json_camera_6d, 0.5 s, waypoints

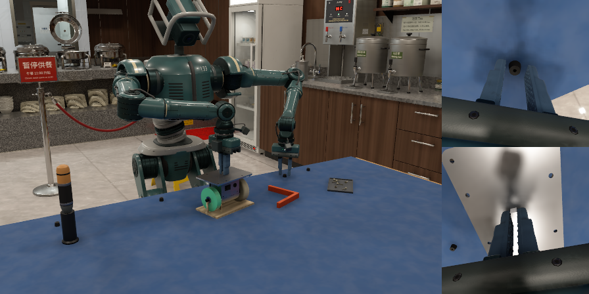R 12 82 1461, 0 97 26, 69 18 -70, 7. L 271 107 1804, 0 97 26, -96 -7 26, 26. Base. Camera 590, -1 -97 -26
{"right": {"position": [0.012, 0.082, 1.461], "rotation": [0.724, -0.181, 0.666, 0.690, 0.184, -0.700], "gripper": 0.007}, "left": {"position": [0.271, 0.107, 1.804], "rotation": [-0.264, 0.251, -0.931, -0.964, -0.068, 0.255], "gripper": 0.026}, "base": [0.000, 0.000, 0.000]}

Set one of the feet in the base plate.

{"right": {"position": [0.011, 0.083, 1.461], "rotation": [0.726, -0.175, 0.666, 0.688, 0.187, -0.701], "gripper": 0.005}, "left": {"position": [0.271, 0.113, 1.804], "rotation": [-0.265, 0.250, -0.931, -0.964, -0.067, 0.256], "gripper": 0.026}, "base": [0.000, 0.000, 0.000]}
